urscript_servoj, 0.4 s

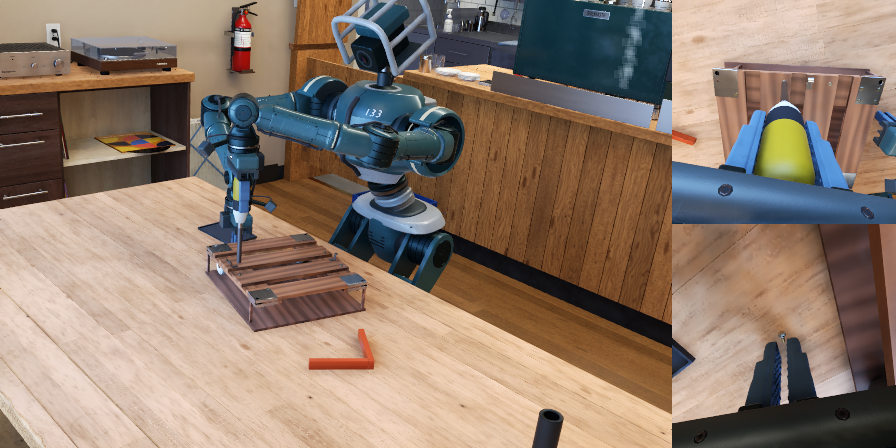R joints 88 24 -108 95 -94 71 -88, 448 -72 19, 0 0 -100, 35 94 0, 8. L joints 98 16 -81 53 -91 104 -167, 592 136 248, -1 2 -100, -41 -91 -1, 35. Torso joints 326. Base. Camera 1506 1363 803, -65 -66 -36, -73 68 8
servoj([1.5290, 0.4164, -1.8820, 1.6568, -1.6368, 1.2446, -1.5292]) # right
rq_move(237) # right
servoj([1.7117, 0.2769, -1.4183, 0.9183, -1.5846, 1.8216, -2.9123]) # left
rq_move(173) # left
set_torso([0.326])
set_base([0.000, 0.000, 0.0000])

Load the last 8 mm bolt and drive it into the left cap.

servoj([1.5168, 0.4112, -1.8880, 1.6498, -1.6475, 1.2345, -1.5270]) # right
rq_move(234) # right
servoj([1.6757, 0.3153, -1.4223, 0.9905, -1.5901, 1.7907, -2.8812]) # left
rq_move(255) # left
set_base([0.000, 0.000, 0.0001])
